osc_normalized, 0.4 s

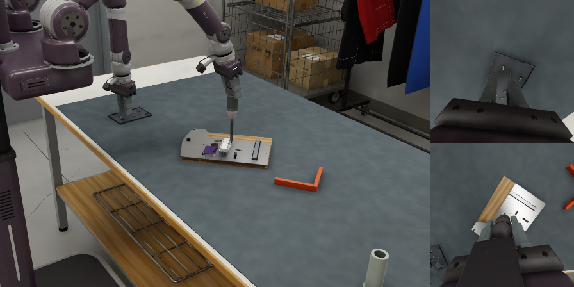R 613 -206 209, 30 -2 -95, -4 -100 0, 39. L 414 211 37, 4 1 -100, -22 98 0, 24. Base. Camera -422 -1491 845, 54 71 -45, 81 -59 2

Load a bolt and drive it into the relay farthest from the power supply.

[-0.010, 0.006, -0.010, 0.011, 0.008, 0.001, 0.38, 0.000, 0.000, 0.000, 0.000, 0.000, 0.000, 0.50, 0.000, 0.000, 0.000]
